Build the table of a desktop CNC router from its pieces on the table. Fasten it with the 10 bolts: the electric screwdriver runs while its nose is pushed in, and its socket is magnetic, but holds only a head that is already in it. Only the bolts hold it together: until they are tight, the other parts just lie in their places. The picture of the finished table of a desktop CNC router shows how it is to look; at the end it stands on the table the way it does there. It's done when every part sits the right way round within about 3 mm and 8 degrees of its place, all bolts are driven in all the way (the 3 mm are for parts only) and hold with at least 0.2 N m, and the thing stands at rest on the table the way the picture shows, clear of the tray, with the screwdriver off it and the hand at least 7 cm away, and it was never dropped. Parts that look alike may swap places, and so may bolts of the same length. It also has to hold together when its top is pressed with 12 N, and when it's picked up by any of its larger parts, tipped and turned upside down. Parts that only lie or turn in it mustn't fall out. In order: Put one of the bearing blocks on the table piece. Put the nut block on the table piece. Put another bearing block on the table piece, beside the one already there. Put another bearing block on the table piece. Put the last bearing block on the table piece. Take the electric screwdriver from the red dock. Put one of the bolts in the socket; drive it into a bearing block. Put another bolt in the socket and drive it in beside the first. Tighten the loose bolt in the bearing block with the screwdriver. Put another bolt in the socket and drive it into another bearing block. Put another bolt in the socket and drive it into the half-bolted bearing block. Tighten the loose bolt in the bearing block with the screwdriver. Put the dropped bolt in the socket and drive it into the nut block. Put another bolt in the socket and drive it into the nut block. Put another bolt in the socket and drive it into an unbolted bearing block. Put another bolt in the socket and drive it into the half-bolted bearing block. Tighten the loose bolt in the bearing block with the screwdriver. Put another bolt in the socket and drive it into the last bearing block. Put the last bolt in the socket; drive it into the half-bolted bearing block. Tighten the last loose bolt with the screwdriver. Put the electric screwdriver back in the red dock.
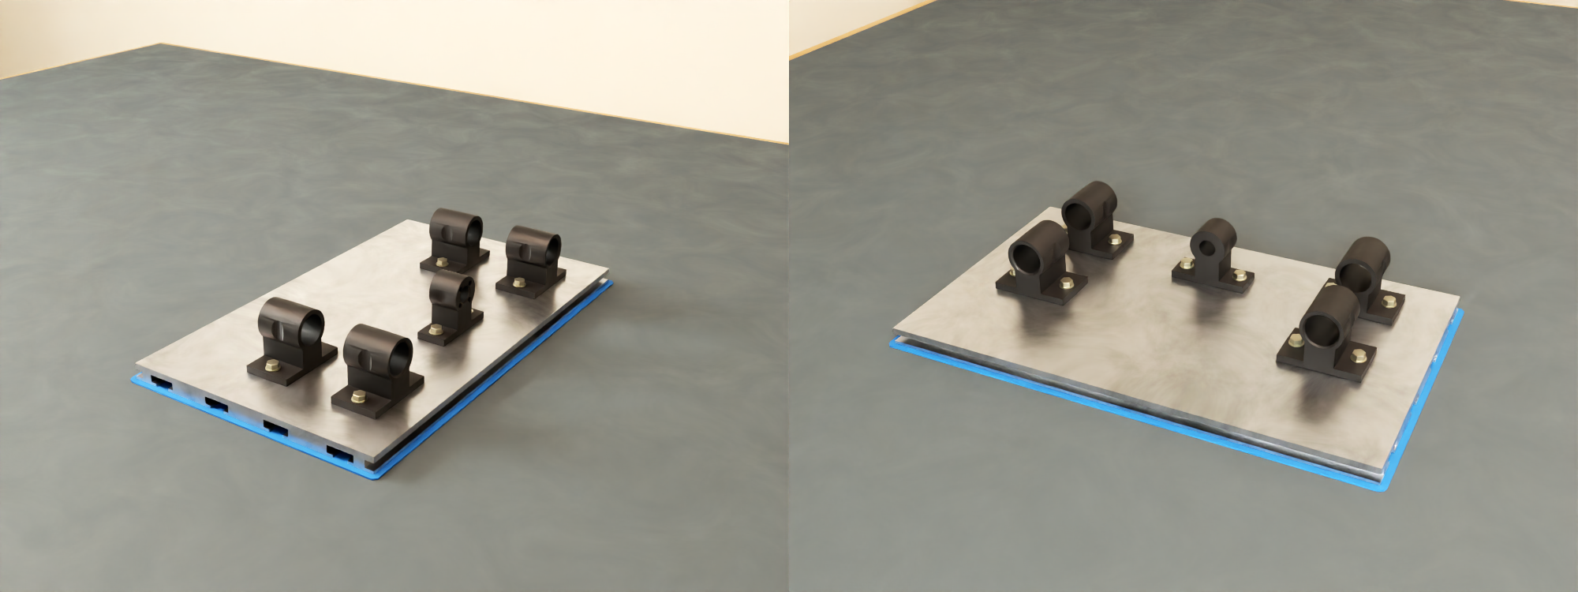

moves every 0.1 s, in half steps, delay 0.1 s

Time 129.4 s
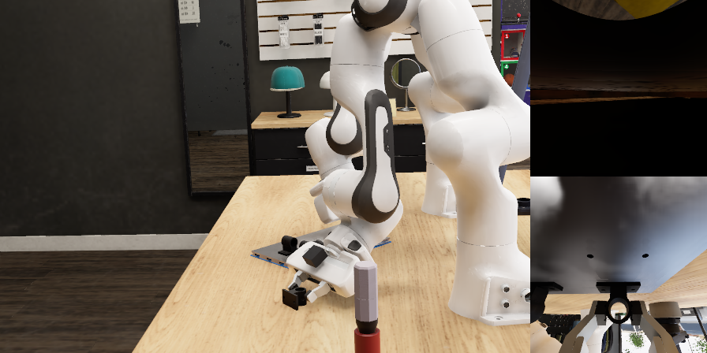C513 R556645717534586462576499565025e587500763 L513649622428552453555500416044e568507647

L500500500500502500460
L500500500500500500460
hold
L500500500500500500470
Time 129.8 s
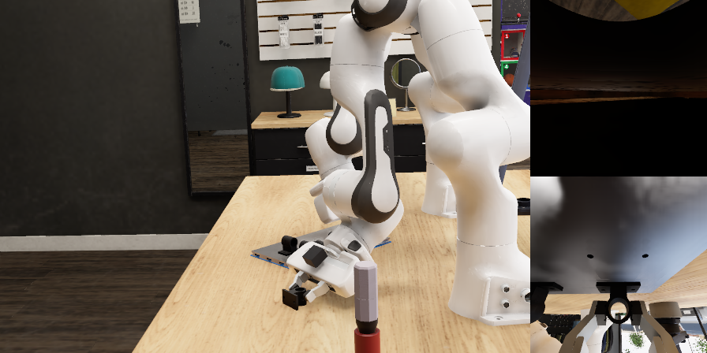C513 R556645717534586462576499565025e587500763 L513649622428552454554500416025e568507647

hold
hold
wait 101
R500502500500500500519
hold
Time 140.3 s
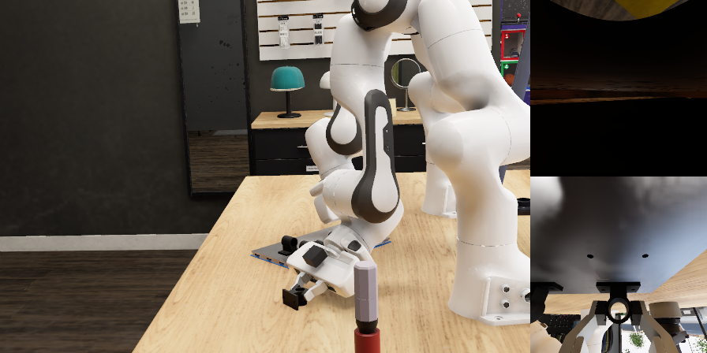C513 R556645717534586462576499565030e587500763 L513649622428552454554500416025e568507647

hold
hold
R498490500 L500492500
R496474503 L500476500
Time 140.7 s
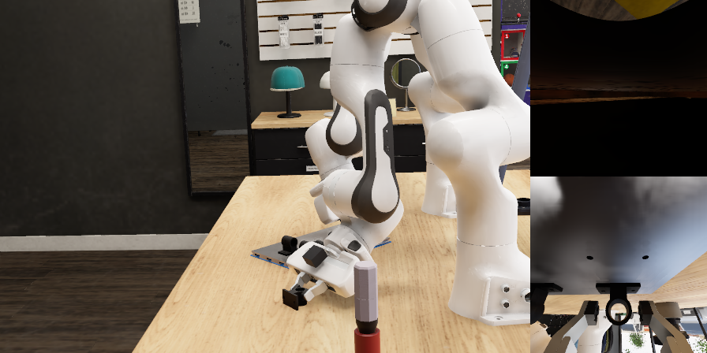C513 R556645717534586462576498565044e588500763 L513648622428552454554500416025e568507647

R490456514500500500463 L503456508502496498500
R479440534500502502500 L508434521505490493500
R467440556502504502500 L515430540512478486500
R458454576504508501500 L523444565520466476500
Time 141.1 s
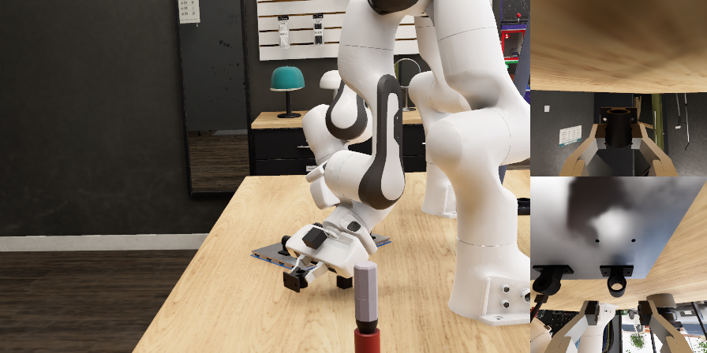C513 R553635722532587462577499564036e594496768 L514638625432555452558500418025e574499637

R452472589505510503500 L530464582526458471500
R449482594505512505500 L532478592532456470500
R449490596507514505500 L532486594534456474500
R449496596509516505500 L532492596537456478500
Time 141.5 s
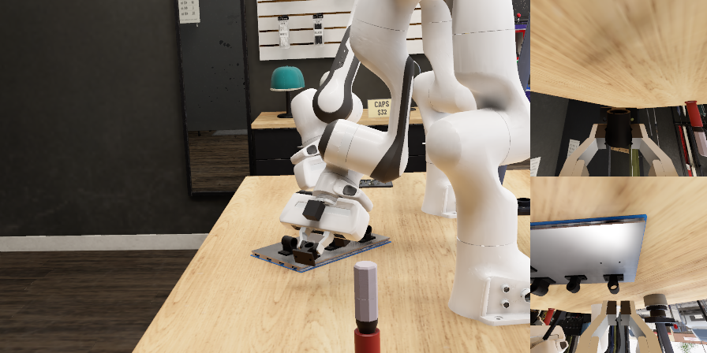C513 R543629740527589463582499558004e600492777 L520631642461576448580500439025e583492625

R453498595509516505500 L533496598539454479500
R457500596509516505500 L532498596539454481500
R464500599509516505500 L532498596542454485500
R472502602509514505500 L533498598543456489500
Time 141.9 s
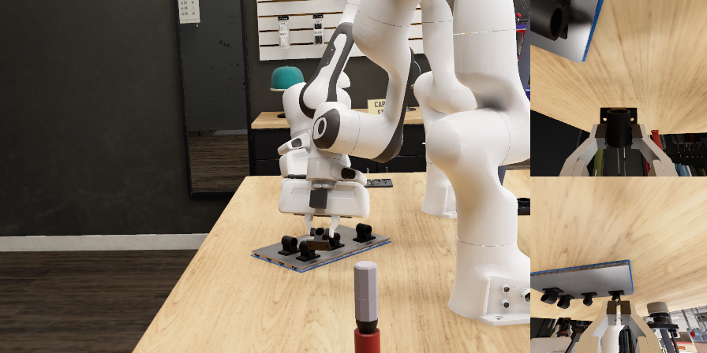C513 R533629764519592466589499546004e599492783 L528629664490593466596500473025e585492626

R479500605509514505500 L531498600543456493500
R485500606509516505500 L531498600542454497500
R494498607509516505500 L529498599543454501500
R501498605511516504500 L529498599543456503500
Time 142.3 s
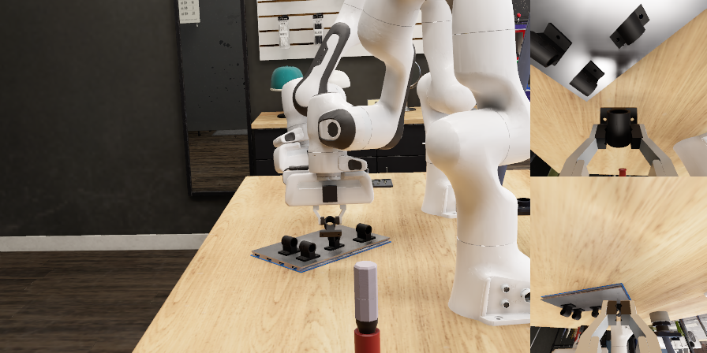C513 R529629783513594469593499538004e599492787 L534629683500600490600500502025e586493628

R508498606511516504500 L527500599544456507500
R516500605511514502500 L527500599542456511500
R524500606511514502500 L527502599541456515500e504520558
R529498603511516502500 L524506597539456518500
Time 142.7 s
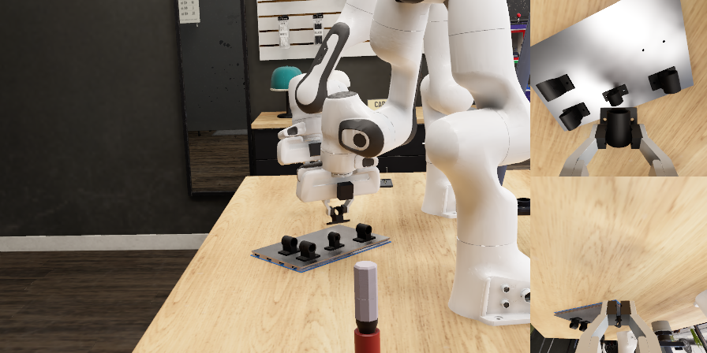C513 R533628809508597475597499526004e601491793 L540628706491597524592500538025e587495637

R537496599511516502500 L526516593536456520500
R543498596511514502500 L527526589530460519500
R548498595511514502500 L525538579523472516500
R556498592511516502500 L517552554514484510500
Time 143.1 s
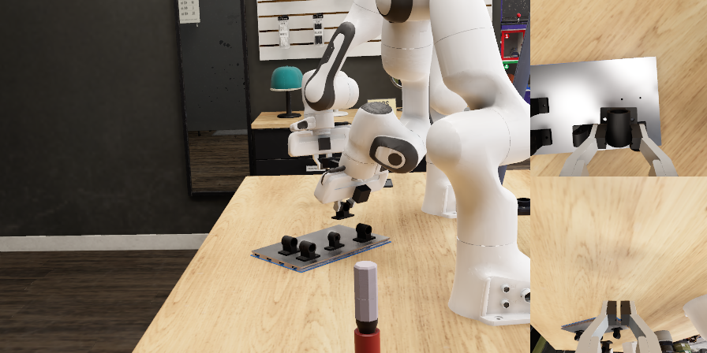C513 R540628827504598480599499516004e605491796 L545631722472588537580500560025e584502650

R561500587510516500500 L509554527507494505500e458556550
R568500580510516500500 L504544512
R573500575510516500500 L503530504
R581498570510514500500
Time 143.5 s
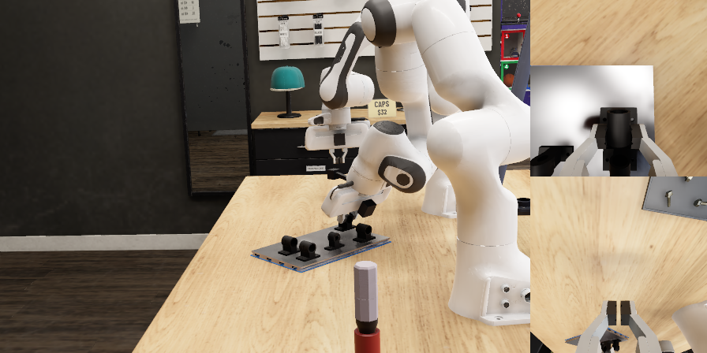C513 R556627847501599488600500503004e612490800 L547642728467586540577500564025e577514662

R586500565510514500500 L500506500
R587502560510516500500
R587508558510516498500
R587516558510514498500
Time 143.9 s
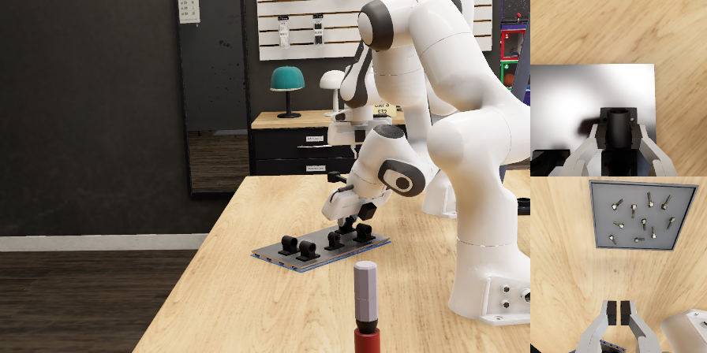C513 R572628858499600493600500494004e618490801 L547642728467586540577499564025e577514662

R582532553508512499500
R571550549506510499500
R553564538506508497500
R530570523
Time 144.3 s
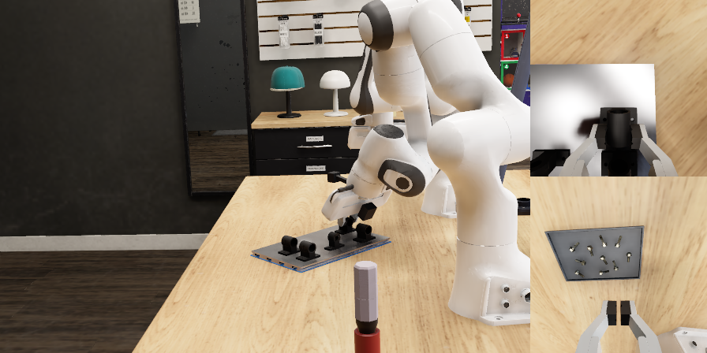C513 R589637870499600499599501485004e607493809 L547642728468586540577499564025e577514662

R512568508
R502554500
R499534496
R500514498
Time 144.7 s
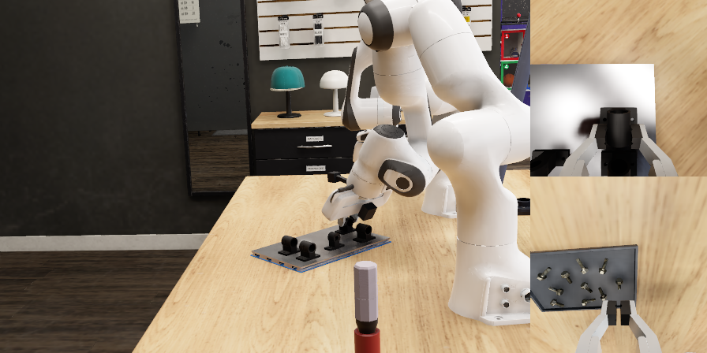C513 R591648871500600499599500484004e596500819 L547642728467586540577499564025e577514662

hold
hold
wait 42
L502502500500498502500
L502506498
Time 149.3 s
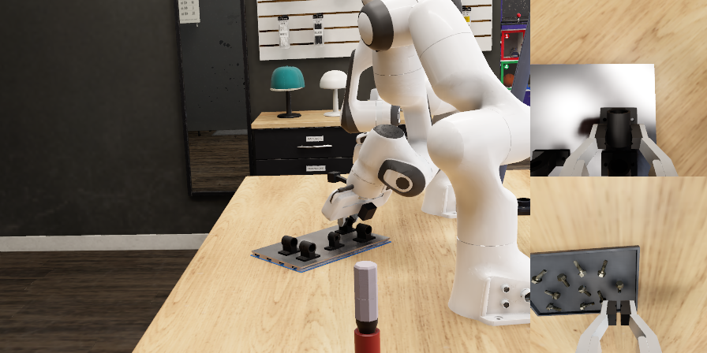C513 R591648870500600499599500484004e595500819 L547642728467586540577500564025e577515662

L502510498
L500510500
L500506502
L500504500
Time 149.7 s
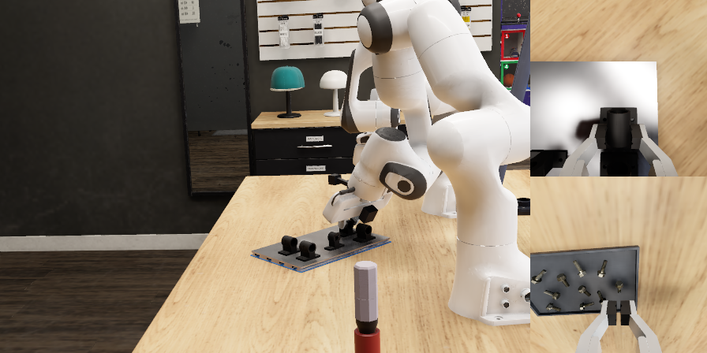C513 R591648870500600499599500484004e595500819 L547644727466585540576500565025e576516663

hold
hold
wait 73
L500502500500500500519
hold
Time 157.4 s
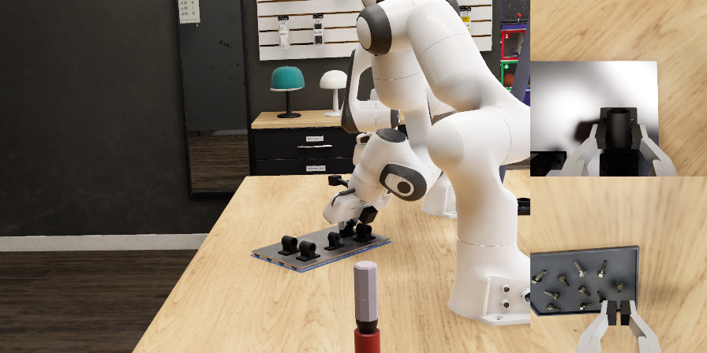C513 R591648870500600499599500484004e595500819 L547644727466585540576500565025e576516664

hold
hold
L500492500
L504476497
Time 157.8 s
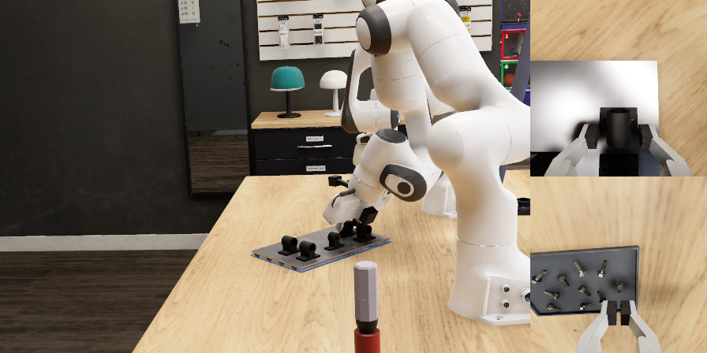C513 R591648870500600499599500484004e595500819 L547645727466585540576500565044e576516663

L502456489500500500512
L491438469
L475432447
L458440432498500498500
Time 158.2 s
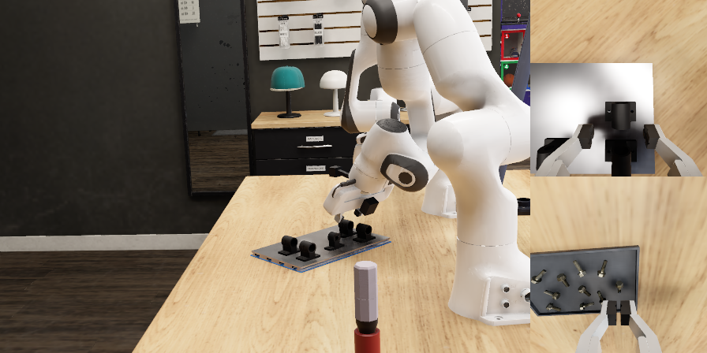C513 R591648870500600499599500484004e595500819 L547636724466585540576500565056e579510658

R500500500 L446454422
L437464415495502497500
L435470414493504493500
L435476416490504489500
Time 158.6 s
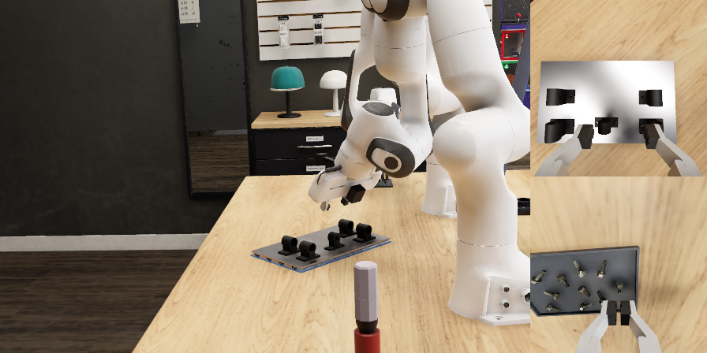C513 R591648870500600499599500484004e595500820 L535625707468586538577501564056e580497637

L438482419488502490500
L448486434488502490500
L461490448490502491500
L466492455493502493500
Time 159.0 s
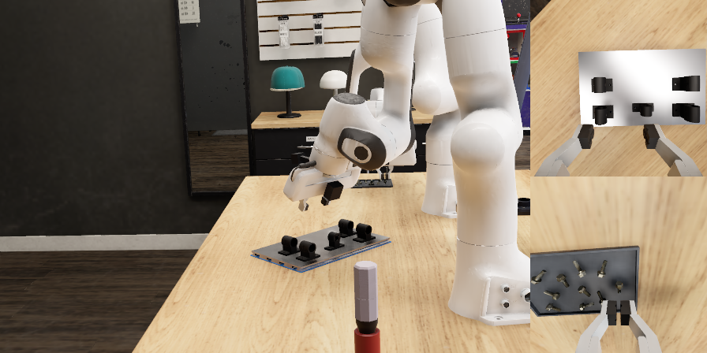C513 R591648870500600499599500484004e595500820 L523621692474591532578501562056e581493625

L466492455493502493500
L461488448491502493500e512492478
L458488440490502491500
L454486433490500489500
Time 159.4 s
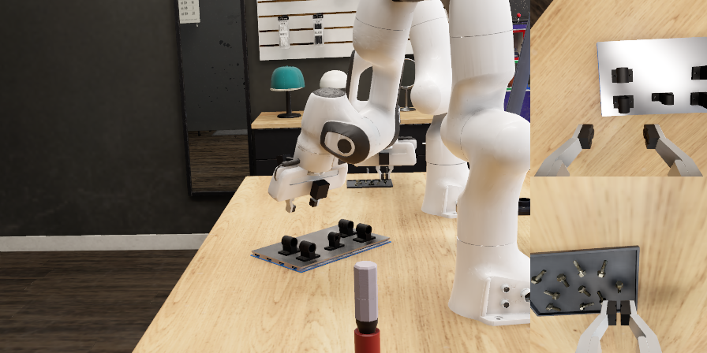C513 R591648870500600499599500484004e596500820 L515619681479594526580501560056e583491619

L450482419486500488500
L450478409484502489500
L455478402484502489500e527496502
L461478401484502489500
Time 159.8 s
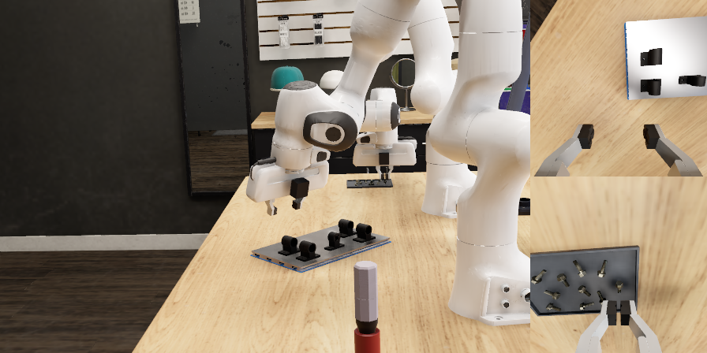C513 R591648870500600499599500484004e596500820 L505616664487598517581500559056e589490621

L465478398484502489500
L466478396484502489500
L474478393484502490500
L478478394487502492500
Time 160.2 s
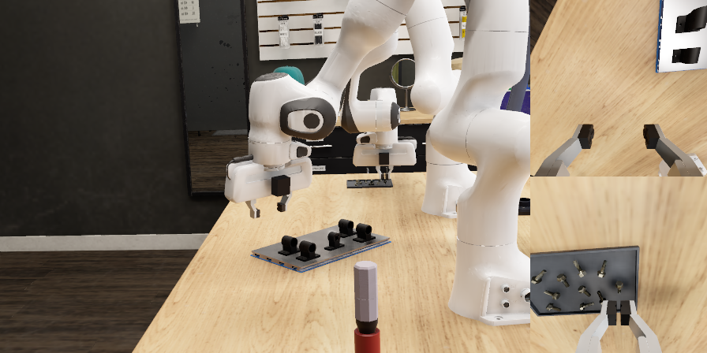C513 R591648871500600499599500484004e596500820 L497611642496600507582500557056e591490619

L482480395491502493500
L486480393493502495500
L488480394
L490480394498502500500
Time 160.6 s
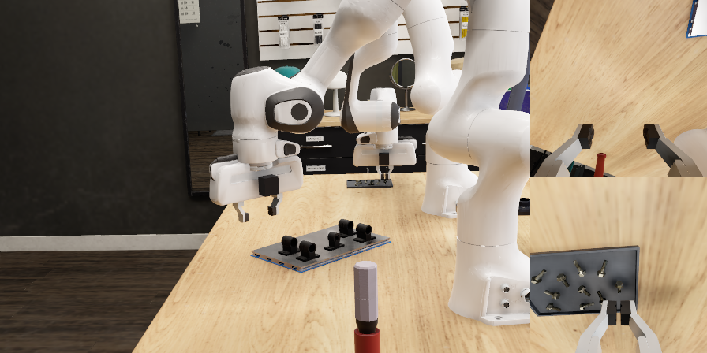C513 R591648870500600499599500484004e596500820 L494607620500600500583500555056e591489617

L494480393
L501478394498502500500
L509478395498502500500e506500499
L517478396498502500500
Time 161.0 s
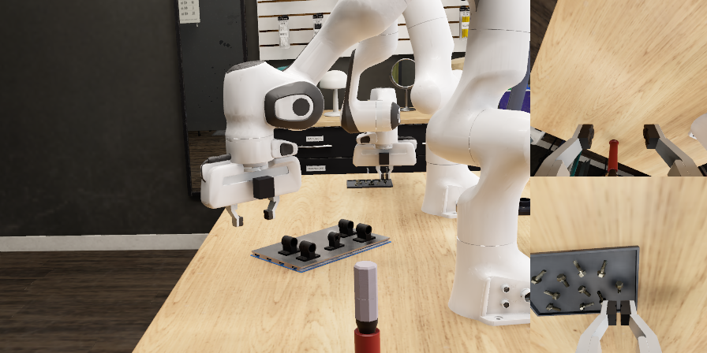C513 R591648870500600499599500484004e596500820 L493602597499600500584500554056e592489615

L526478398500502500500
L534478401500502500500
L543478406
L549480407498502498500
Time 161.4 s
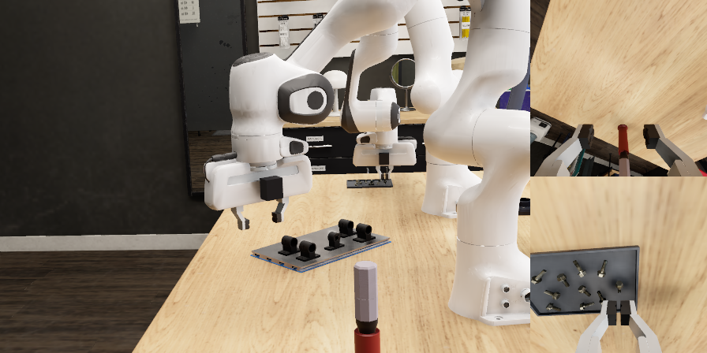C513 R591648871500600499599500484004e596500820 L499598576499600500586500552056e596489614

L554478410498504498500
L558478413
L563480416500502500500
L565482418500502500500e513500508
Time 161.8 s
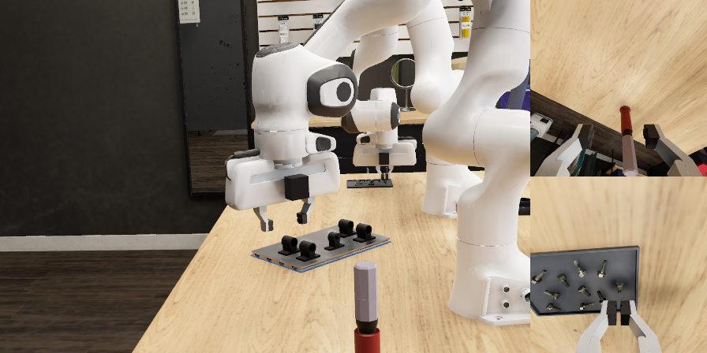C513 R591648870500600499599500484004e596500820 L510593556500600500587500550056e600488615

L565480416
L565482416500502498500
L567490418
L566500420
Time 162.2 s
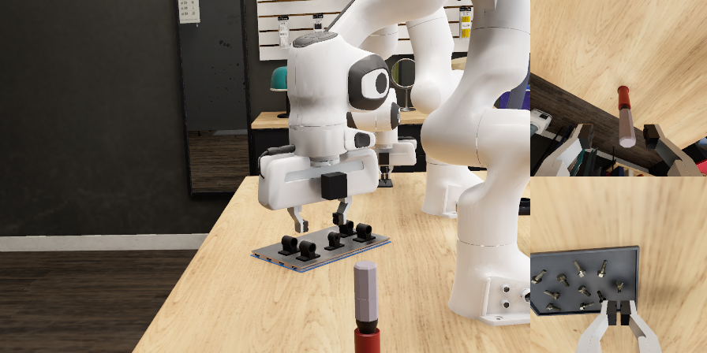C513 R591648870500600499599500484004e596500820 L524589539500600500588500548056e602488614

L561516427498500500500
L545530444
L524538472
L507532493
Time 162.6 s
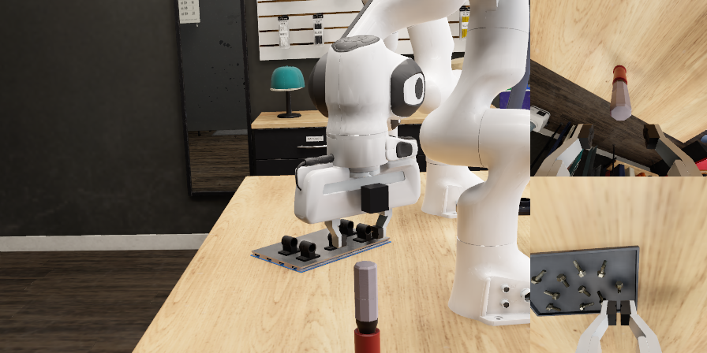C513 R591648871500600499599500484004e595500820 L535593525499600500588500548056e600488608

L500518502
hold
hold
L498500500
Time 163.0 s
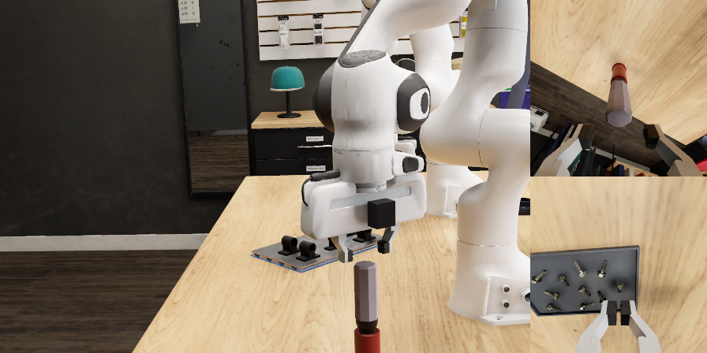C513 R591648870500600499599500484004e595500820 L536597525500600500588500548056e599488607

hold
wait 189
R500506500 L500508500
R502512500 L500518502
R502514500 L500532502
